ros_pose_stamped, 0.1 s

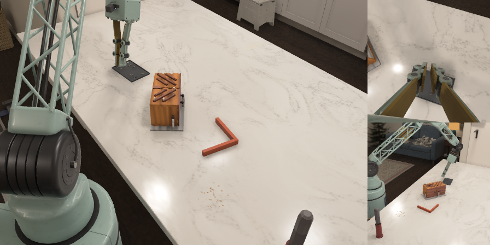R 766 154 78, -36 1 -93, 40 90 -15, 11. Base. Camera -384 -426 822, 73 20 -65, 26 -97 0
pose: {position: {x: 0.7658, y: 0.1537, z: 0.0781}, orientation: {x: -0.217, y: -0.959, z: 0.037, w: 0.180}}
gripper: {position: 0.0114}
base: {forward: 0.0000, left: 0.0000, turn_left: 0.000}

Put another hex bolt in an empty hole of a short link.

pose: {position: {x: 0.7895, y: 0.1736, z: 0.0601}, orientation: {x: -0.272, y: -0.955, z: -0.014, w: 0.116}}
base: {forward: -0.0001, left: -0.0001, turn_left: 0.000}
